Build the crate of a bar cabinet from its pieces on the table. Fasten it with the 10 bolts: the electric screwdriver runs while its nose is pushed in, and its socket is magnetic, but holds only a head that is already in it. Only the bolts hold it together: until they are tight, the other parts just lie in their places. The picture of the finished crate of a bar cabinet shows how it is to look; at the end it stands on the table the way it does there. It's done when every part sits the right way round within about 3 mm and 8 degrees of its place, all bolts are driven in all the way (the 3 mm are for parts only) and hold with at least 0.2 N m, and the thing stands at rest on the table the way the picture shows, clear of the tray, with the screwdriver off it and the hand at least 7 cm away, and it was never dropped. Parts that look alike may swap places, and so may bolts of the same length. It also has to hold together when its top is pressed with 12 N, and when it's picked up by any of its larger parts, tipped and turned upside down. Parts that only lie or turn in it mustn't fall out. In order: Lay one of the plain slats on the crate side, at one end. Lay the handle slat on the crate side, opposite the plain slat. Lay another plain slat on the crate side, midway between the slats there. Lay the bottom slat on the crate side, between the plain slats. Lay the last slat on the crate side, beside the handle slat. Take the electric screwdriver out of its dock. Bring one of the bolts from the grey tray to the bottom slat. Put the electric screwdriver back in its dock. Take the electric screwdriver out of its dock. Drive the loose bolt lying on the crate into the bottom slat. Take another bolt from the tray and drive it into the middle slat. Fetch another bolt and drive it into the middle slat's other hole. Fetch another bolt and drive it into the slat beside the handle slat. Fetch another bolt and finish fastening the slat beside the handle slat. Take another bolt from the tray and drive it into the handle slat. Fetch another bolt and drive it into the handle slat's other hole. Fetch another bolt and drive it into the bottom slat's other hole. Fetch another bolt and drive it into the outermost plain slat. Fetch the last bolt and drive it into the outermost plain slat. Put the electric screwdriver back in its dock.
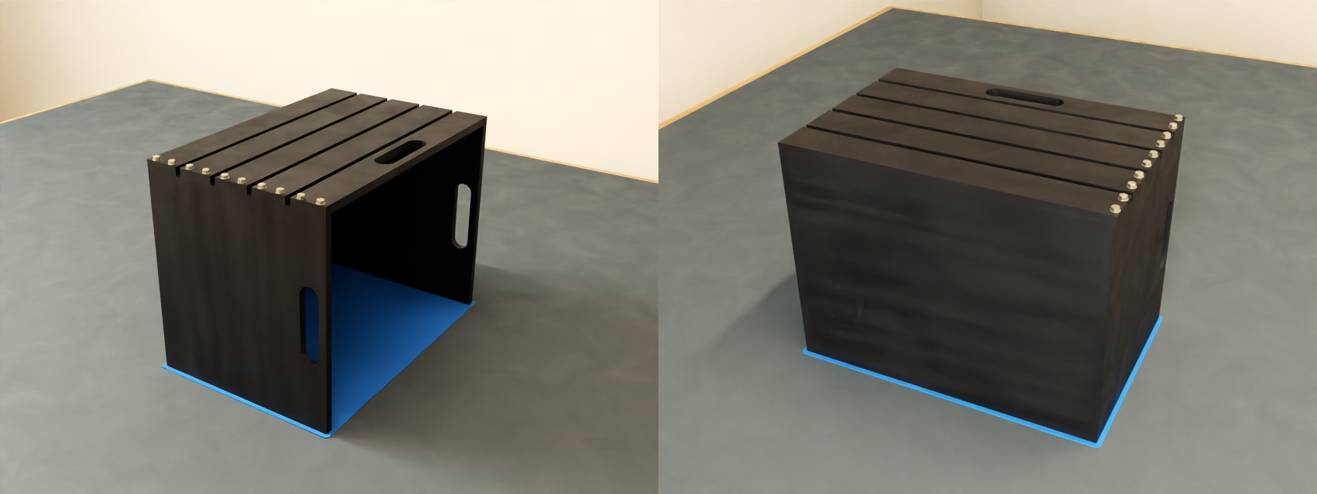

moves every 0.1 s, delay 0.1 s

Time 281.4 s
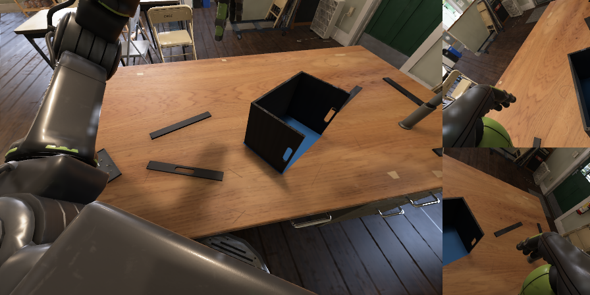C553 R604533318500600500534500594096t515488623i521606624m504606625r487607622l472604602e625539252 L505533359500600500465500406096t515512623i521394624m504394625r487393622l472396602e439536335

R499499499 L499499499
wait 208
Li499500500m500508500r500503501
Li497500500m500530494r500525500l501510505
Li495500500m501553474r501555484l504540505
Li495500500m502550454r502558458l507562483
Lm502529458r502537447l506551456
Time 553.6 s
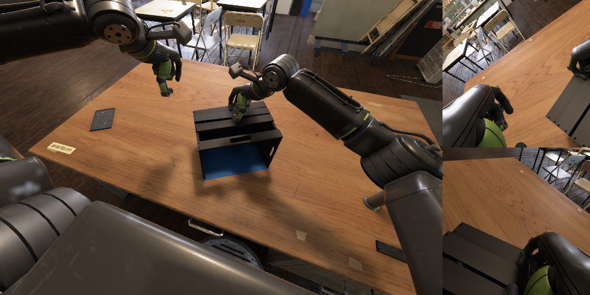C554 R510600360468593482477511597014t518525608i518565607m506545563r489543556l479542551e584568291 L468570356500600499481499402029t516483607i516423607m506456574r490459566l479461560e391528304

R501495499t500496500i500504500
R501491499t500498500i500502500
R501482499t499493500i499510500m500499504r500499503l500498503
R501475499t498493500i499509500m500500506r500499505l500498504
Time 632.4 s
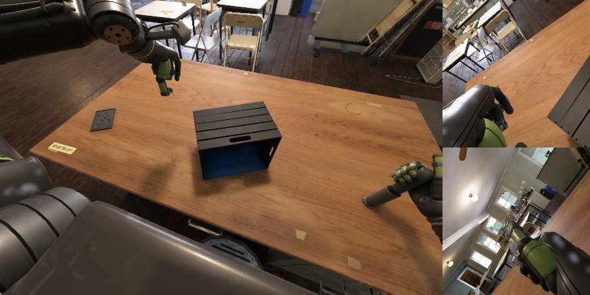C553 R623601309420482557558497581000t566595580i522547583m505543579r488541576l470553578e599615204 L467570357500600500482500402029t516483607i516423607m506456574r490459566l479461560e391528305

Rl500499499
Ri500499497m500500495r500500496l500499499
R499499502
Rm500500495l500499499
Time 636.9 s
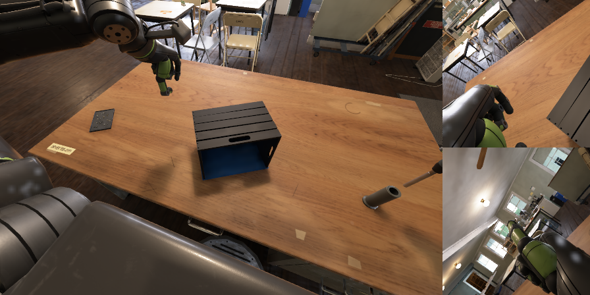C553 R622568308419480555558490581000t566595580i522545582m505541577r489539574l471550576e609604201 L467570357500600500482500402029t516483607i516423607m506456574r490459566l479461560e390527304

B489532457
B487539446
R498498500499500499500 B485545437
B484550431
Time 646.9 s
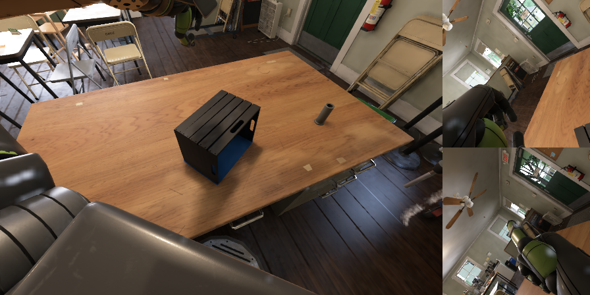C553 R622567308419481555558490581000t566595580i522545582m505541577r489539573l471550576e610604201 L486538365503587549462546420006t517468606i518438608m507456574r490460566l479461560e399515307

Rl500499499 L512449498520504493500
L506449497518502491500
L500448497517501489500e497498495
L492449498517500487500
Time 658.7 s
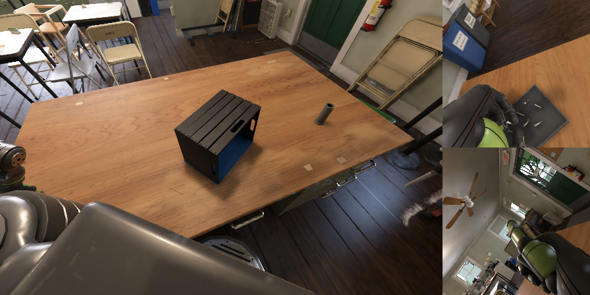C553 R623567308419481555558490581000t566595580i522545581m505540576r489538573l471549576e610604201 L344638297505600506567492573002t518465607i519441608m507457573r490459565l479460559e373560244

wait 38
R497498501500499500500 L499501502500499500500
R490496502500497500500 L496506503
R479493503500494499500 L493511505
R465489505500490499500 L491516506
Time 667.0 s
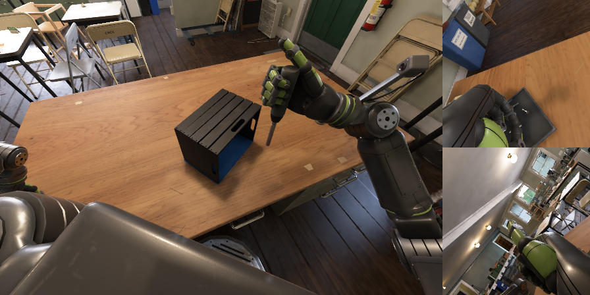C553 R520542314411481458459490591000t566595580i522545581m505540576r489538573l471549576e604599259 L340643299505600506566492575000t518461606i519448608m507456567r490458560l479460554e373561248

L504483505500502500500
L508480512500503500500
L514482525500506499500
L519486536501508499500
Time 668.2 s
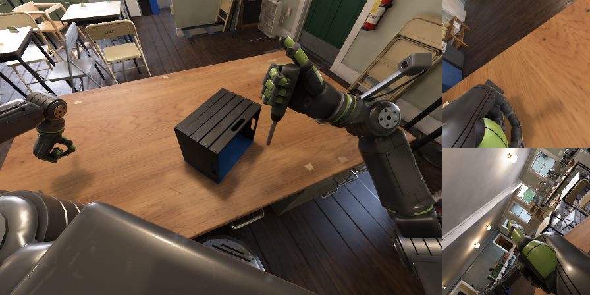C553 R520542314411480458459490591000t566595580i522545581m505540576r489538573l471549576e605599259 L362628339510599506586488550000t518461606i519448608m507456567r490458560l479460554e374555276

L537487536501511500500
L539488537501511500500e514490535
L539487535501511500500i501503498
L539486534501511500500t500498499
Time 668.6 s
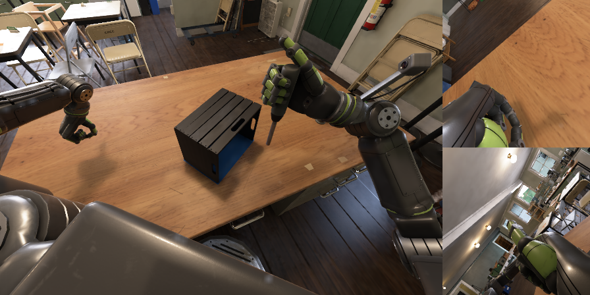C553 R520542314411481458459490591000t566595580i522545581m505540576r489538573l471549576e604599259 L378623356511599505593488535000t518461606i519448608m507456567r490458560l479460554e379553290

L541486530500511500500e518491531
Re501499502 L543485527501511500500
L545485525501511500500e521490528
Re501501503 L545484523501511500500
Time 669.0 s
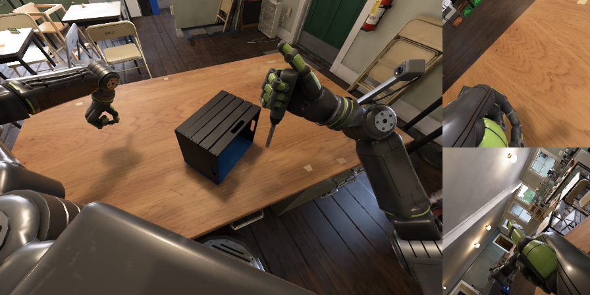C553 R520544314412480458459490591000t566595580i522545581m505540576r489538573l471549576e604600258 L395619370512599504597488520000t518461606i520448608m507456567r490458560l479460554e386551303

L546482523501511500500e525487527
L545486521500510501500
L547481522501510501500
L549484518501511501500
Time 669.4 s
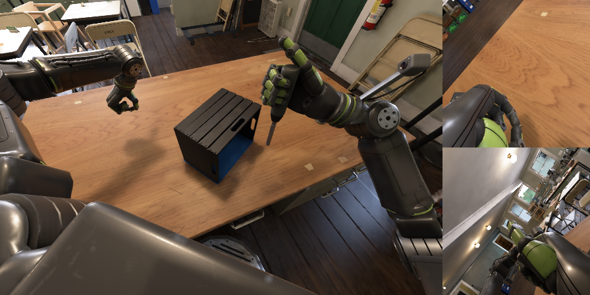C553 R520542314412480458459490591000t566595580i522545581m505540576r489538573l471549576e604599258 L415611380511599503599488504000t518461606i520448608m507457567r490458560l479460554e397544315

L551484514501511501500
L551485509500511501500
L552485506500511501500e530491518
L552486504501511501500
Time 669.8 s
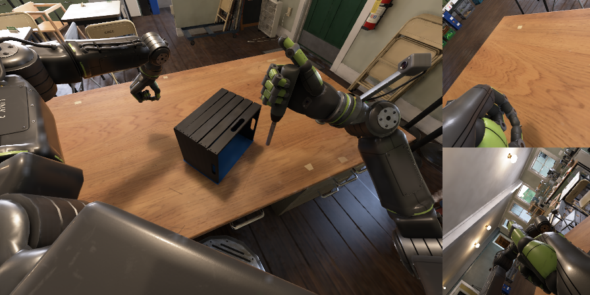C554 R520542314412480458459490591000t566595580i522545581m505540576r489538573l471549576e604599258 L436605386510599501599490488000t518461606i520448608m507457567r490458560l479460554e409541324

L553485504501511501500
L553486503501511502500
L553486500501511502500e537491512
L553488497501511502500
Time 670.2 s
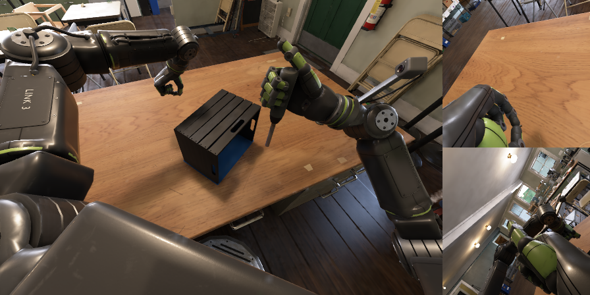C554 R519543314412480458459490591000t566595580i522545581m505540576r489538573l471549576e604599258 L458601389508600500596493472000t518461606i520448608m507457567r490458560l479460554e422539330

L553488492501511502500
L553488488500511502500
L553489486500511502500e538493505
L552490486501511503500
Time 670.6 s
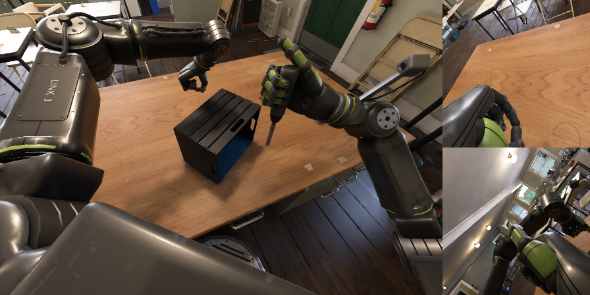C554 R519542314412480458459490591000t566595580i522545581m505540576r489538573l471549576e604599258 L480595386504600500590496456000t518461606i520448608m507457567r490458560l479460554e437536334

L549491486501510503500
L545494486501509502500
L533501489500507501500
L520507493500504500500e519502499
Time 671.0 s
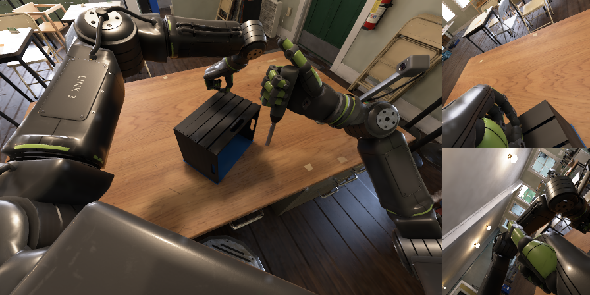C553 R519542314412480458459490591000t566595580i522545581m505540576r489538573l471549576e604599258 L501592381500600501582500443000t518461606i520448608m507457567r490458560l479460554e453534335

L509509497500502500500
L502507499
L500504499t500498500
hold
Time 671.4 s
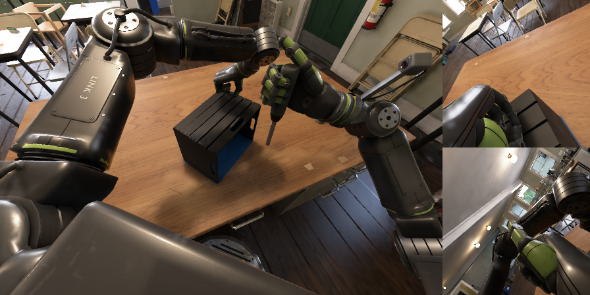C553 R519542314412480458459490591000t566595580i522545581m505540576r489538573l471549576e604599259 L507595379500600500580501440000t518461606i520448608m507457567r490458560l479460554e458534334

hold
hold
L499499499t501497498i500502500
hold
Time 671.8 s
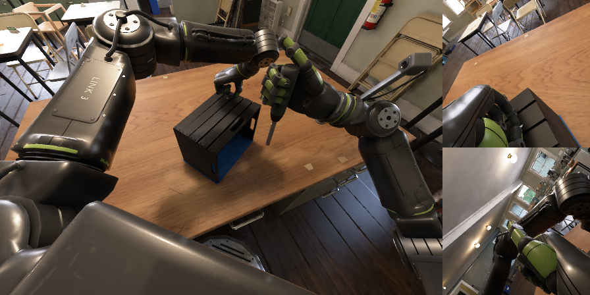C554 R519542314412480458459490591000t566595580i522545581m505540576r489538573l471549576e604599258 L507595379500600500580501440000t517460607i520449607m507457567r490458560l479460554e458534334

Lt500497498
Li500502499
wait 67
L500499499
L501501499
L503503498
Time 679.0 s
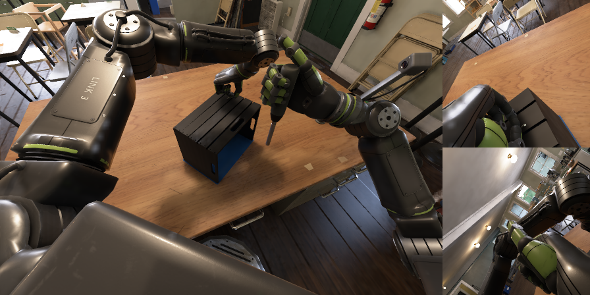C553 R519542314412480458459490591000t566595580i522545581m505540576r489538573l471549576e604599258 L507596379500600500580500440000t517460606i519449607m507457567r490458560l479460554e458534335

L503505498501500500500
L503506499
L501505499
L500503499
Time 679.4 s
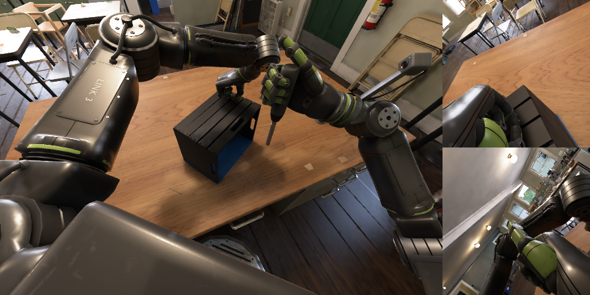C553 R519542314411480458459490591000t566595580i522545581m505540576r489538573l471549576e604599258 L509598379500600501580501440000t517460606i519449607m507457567r490458560l479460554e459536335

Rt494503500m500501495r499501495 Lt501499499i500499499m499500502r500501501l501500501
Rt492504499i500498492m500502494r500502494 Lt501503500i499494500m499500504r500501504l501501504
Rt492504499m500502494r500502494 Lt501505501i499492501m499500506r500501505l501501505
Rt492504499m500502494r500502494 L499500499i499493501m500500505r499501504
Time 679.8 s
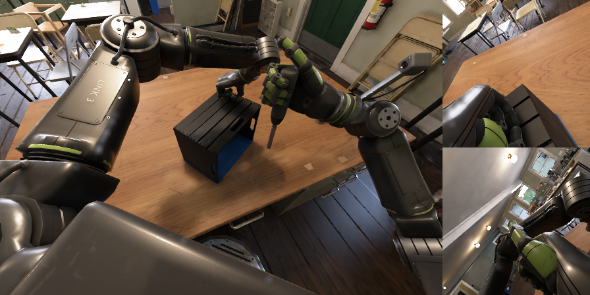C553 R519542314412480458459490591000t563596579i522544584m505536574r489534571l471550577e604599259 L509599379500600501580501440000t517462606i519446607m506456570r491459563l479461557e460536335

Rt493503499m500502494r500502494 Lt500503500
Rt494503499m500502494 Lr500500501
Ri500500495m500502494
Rm500502494r500502495
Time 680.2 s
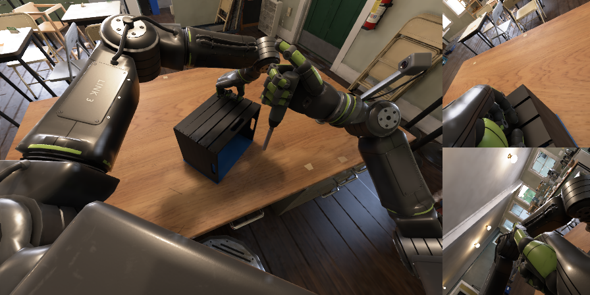C553 R519542314412480458459490591000t556599578i521543582m505534571r489532569l471550577e604599259 L509599379500600501580501440002t517465606i518440608m507456574r490460566l479461559e460536335

Rr499502495
hold
Ri500499496
hold
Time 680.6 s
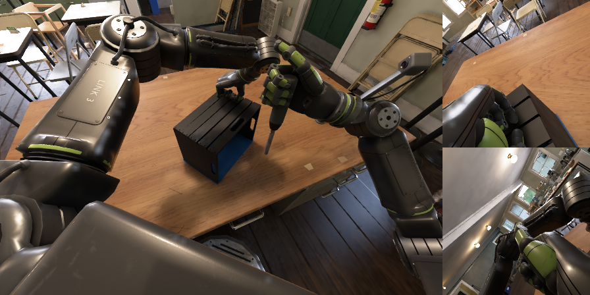C553 R519542314412480458459490591000t555600578i521543580m506535572r489532569l471550576e604599259 L509599379499600501580501440002t517465606i518440608m507456574r490460566l479461559e460536335

L499496499
R499498500i500499496 L499492499500500499500
R497498505500501500500r500502495 L497487498498498496500
R493498512500502500500i500499497m500500496r500501497l500499499 L495484497495494493500
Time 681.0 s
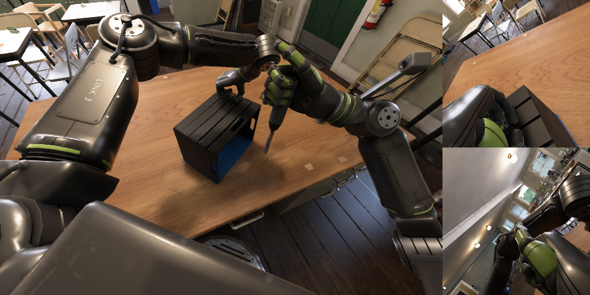C554 R519542314411480458459490591000t555600578i522542576m505536568r488533565l471548575e604599259 L509597379501600501580500440002t517465606i518440608m506456574r490460566l479461559e459536335

R488499524500504499500i500499497r500501497 L491485494491489488500
R484500535500506499500i500499497l500499499 L488488492487485482500
R480501541500507499500i500499497m500500496r500501497l500499499 L484490490484482479500
R478500544501508500500i500499497r500501497 L483491488482480478500e464506500
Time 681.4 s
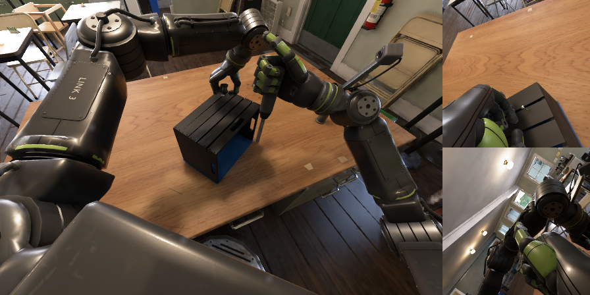C553 R514542327409480464465490593000t555600578i522540574m505535566r488532564l471548574e599597265 L506591376522597488587475457002t517465606i518440608m506456574r490460566l479461559e451535335

R479500545501508500500i500499497r500501497l500499499 L484492487482480477500
R481500545500508499500i500499497m500500496r500501497 L485492487482480477500
R482501544500508499500i500500497r500501497l500499499 L485494486483481478500
R483499543500508500500i500500497r500501497 L486493487485483480500
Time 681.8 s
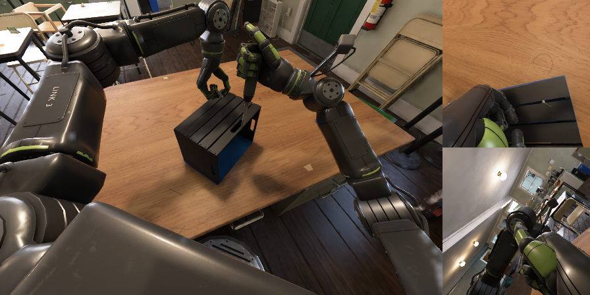C554 R506544347406481473475490596000t555600578i522539572m505534565r489532562l471547573e589595275 L501589370558578477580440494002t517465606i518440608m506456574r490460566l479461559e435540334

R484500539500508500500i500500497m500501496r500501497l500499499e476488520 L490495490488487484500
R486501534500507499500i500500497r500501497 L494496494492491489500
R489503529500506499500i500500497r500501497l500499499 L498497496496496495500
R491505524500505500500i500500497m500501496r500501497
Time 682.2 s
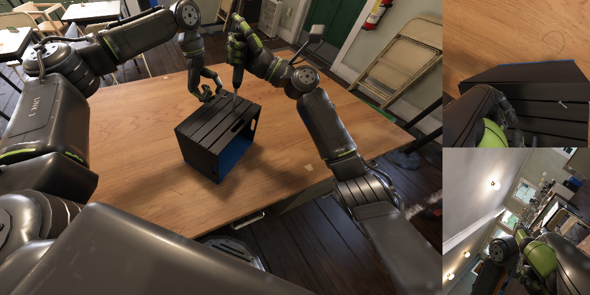C554 R499545364403481482484490598000t555600578i522539571m505533564r489531561l471546573e578590284 L498586367576561478564425518002t517465606i518440608m506456574r490460566l479461559e423546331

R492505520500504500500i500500497l500499499e485492509
R493504516500504499500i500500497r500501497 L501499498500500500500
R495504512500503499500i500500497m500501496l500499498e494491506
R496503508500502500500i500500497r500501496
